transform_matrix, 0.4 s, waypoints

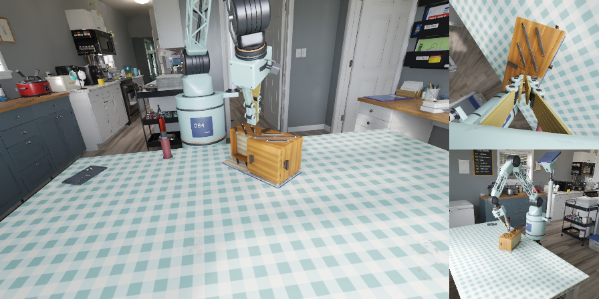R 575 200 224, -42 11 -90, 67 -63 -39, 6. Base. Camera 1326 29 430, -92 7 -39, 10 99 -6
matrix: 0.613 0.669 -0.421 0.575 0.767 -0.632 0.111 0.200 -0.192 -0.391 -0.900 0.224; gripper: 0.006
base: 0.000 0.000 0.000

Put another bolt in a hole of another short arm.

matrix: 0.547 0.791 -0.274 0.590 0.800 -0.590 -0.107 0.284 -0.246 -0.161 -0.956 0.221; gripper: 0.000
